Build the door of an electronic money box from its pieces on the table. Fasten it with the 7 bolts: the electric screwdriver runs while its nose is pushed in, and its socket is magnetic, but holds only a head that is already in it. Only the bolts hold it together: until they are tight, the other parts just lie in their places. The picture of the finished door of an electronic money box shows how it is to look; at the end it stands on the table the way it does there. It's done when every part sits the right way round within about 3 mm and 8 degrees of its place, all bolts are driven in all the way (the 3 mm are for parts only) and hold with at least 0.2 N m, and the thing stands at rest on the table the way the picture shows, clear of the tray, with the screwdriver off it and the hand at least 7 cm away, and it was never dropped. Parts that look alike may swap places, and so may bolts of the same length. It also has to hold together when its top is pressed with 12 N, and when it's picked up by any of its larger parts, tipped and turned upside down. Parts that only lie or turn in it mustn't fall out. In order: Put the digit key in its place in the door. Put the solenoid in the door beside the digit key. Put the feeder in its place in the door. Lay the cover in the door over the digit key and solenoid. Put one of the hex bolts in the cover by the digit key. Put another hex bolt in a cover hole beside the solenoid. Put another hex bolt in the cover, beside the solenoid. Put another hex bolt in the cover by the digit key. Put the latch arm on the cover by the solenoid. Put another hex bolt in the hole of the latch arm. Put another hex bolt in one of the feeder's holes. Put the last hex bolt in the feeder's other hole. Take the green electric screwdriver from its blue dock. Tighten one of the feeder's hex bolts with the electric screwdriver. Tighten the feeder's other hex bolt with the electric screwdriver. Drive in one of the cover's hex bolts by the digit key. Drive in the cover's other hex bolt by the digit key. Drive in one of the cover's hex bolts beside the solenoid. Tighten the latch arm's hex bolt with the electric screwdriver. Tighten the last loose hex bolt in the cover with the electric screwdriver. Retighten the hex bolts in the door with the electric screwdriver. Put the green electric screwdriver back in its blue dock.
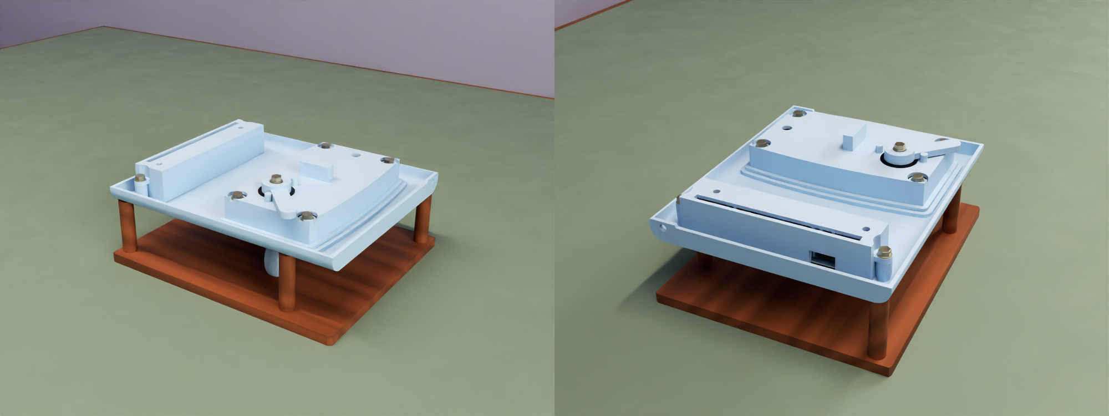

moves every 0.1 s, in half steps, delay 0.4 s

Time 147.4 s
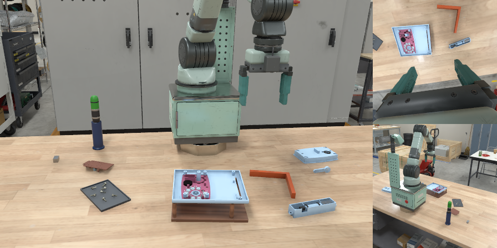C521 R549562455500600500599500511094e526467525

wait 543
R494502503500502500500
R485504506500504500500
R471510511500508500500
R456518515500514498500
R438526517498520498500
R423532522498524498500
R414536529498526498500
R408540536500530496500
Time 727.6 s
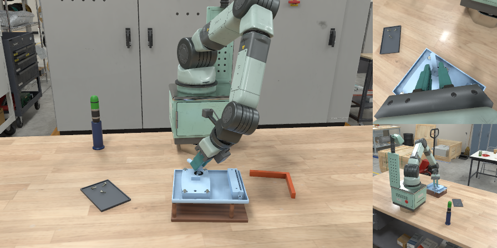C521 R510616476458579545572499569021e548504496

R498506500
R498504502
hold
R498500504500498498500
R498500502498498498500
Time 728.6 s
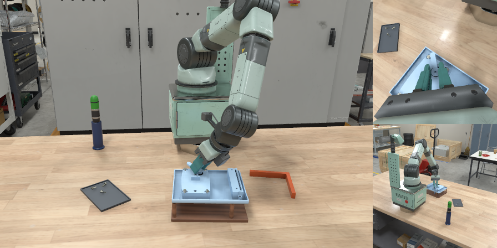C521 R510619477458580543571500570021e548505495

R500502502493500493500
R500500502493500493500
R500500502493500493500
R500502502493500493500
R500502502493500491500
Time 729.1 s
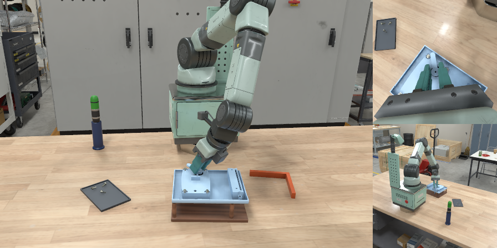C521 R510620477463585538571500570021e546501496

R500502502
R500504502498500496500
R500504502498500498500
R500504500
hold
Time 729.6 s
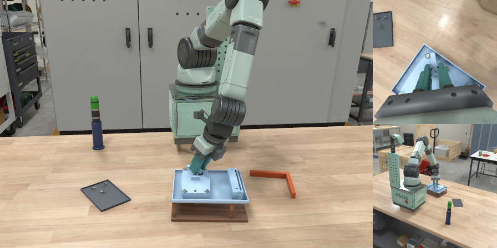C521 R509620477469590531571500570021e543497497

hold
hold
hold
hold
hold
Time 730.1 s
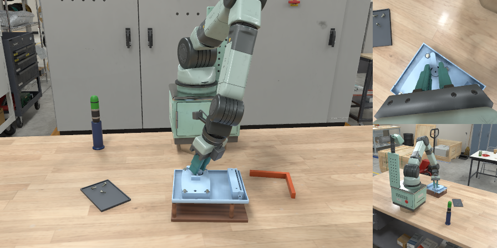C521 R510620477470590531571500570021e541497497

hold
hold
hold
R500502500500500500515
R500502500500500500505
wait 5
R500494500
R500488500
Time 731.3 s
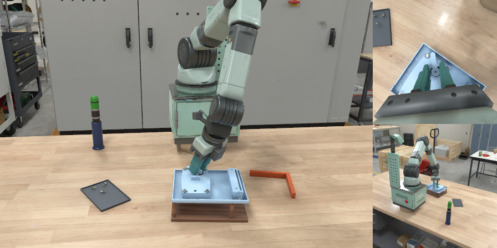C521 R510621477470590531571500570026e541497497

R500478500
R500472500
R500474500
R500482500
hold
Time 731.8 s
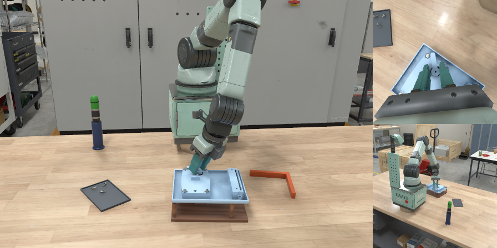C521 R510620477470590531571500570026e541496498

hold
hold
hold
hold
hold
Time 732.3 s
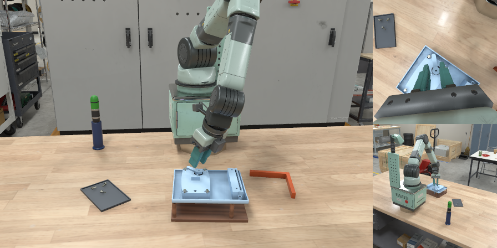C521 R509614477470590531571500570026e541492500

hold
hold
hold
hold
hold
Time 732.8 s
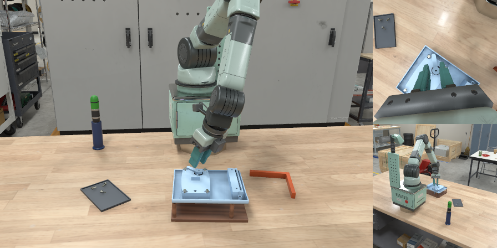C521 R510615477470590531571500570026e541492500

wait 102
R492498499
R482496500498496498500
R466492500496492496500
R452490501495488493500
R432486501493482491500
R414486499491478489500
R406486498489478489500e425472508
R403486500491476487500
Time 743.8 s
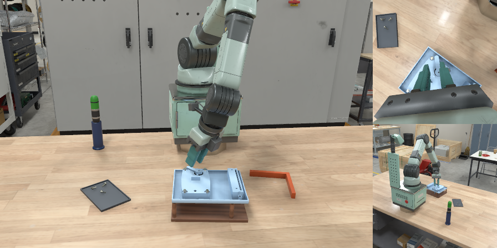C521 R506614477471591529569500572026e538491500

R403494501491476487500
R401502501492476485503
R403512503492476485500
R407516502494476485505
R407528502493476487500
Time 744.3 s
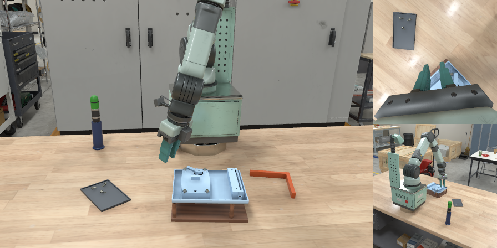C521 R485610477476595517555499584026e520484502

R412538498493476487500
R422550499495478487500
R424558500495480487500
R430564500495482487500
R436562499497484490504
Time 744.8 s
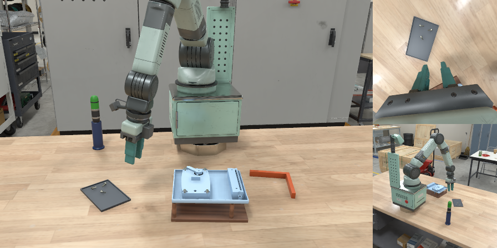C521 R460614477485599506536499593031e491484505

R444558500499486490500
R456552499499488492500
R470536501498492496497
R482524502498494498500
R492510501
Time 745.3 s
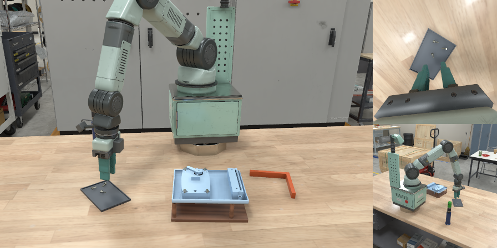C521 R441628477496600501519500598031e464497507

R498504500
hold
hold
hold
hold
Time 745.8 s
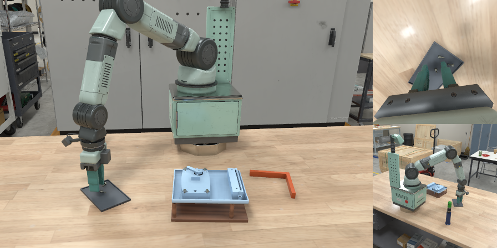C521 R434637478500600501512499599032e454506509

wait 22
R500500500500500500497
R500502502
R498504502500500500493
R498508502
R498510500500498500493
R500512500
R500510502500500500497
R500510502
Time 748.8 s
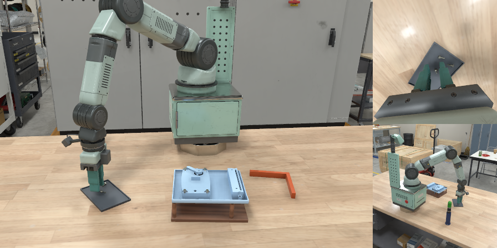C521 R433637478500600500512500599025e454506509

R498510500
R498508500
R500506500
R500506500
R502506500
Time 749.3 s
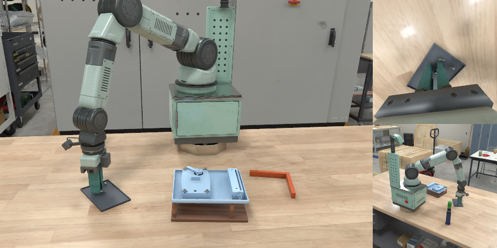C521 R433640478500600500511500599015e453508509

R502504500
R500500500
hold
hold
hold
hold
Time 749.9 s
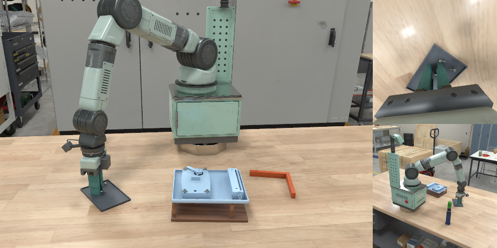C521 R433641478500600500511500599015e453510508

hold
R500500502500500500494
hold
hold
R500500500500500500497
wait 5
